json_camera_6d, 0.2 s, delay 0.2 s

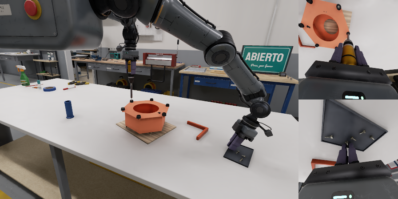R 387 218 714, -39 86 34, -9 33 -94, 9. L -110 -166 910, -2 94 33, -70 -25 67, 35. Base. Camera 1221, 2 -94 -33
{"right": {"position": [0.387, 0.218, 0.714], "rotation": [0.916, 0.398, 0.055, -0.087, 0.331, -0.940], "gripper": 0.009}, "left": {"position": [-0.110, -0.166, 0.910], "rotation": [-0.712, 0.217, -0.668, -0.702, -0.248, 0.667], "gripper": 0.035}, "base": [0.000, 0.000, 0.000]}

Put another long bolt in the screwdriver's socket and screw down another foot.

{"right": {"position": [0.387, 0.224, 0.716], "rotation": [0.916, 0.397, 0.055, -0.087, 0.331, -0.940], "gripper": 0.010}, "left": {"position": [-0.110, -0.167, 0.910], "rotation": [-0.712, 0.217, -0.668, -0.702, -0.248, 0.667], "gripper": 0.000}, "base": [0.000, 0.000, 0.000]}
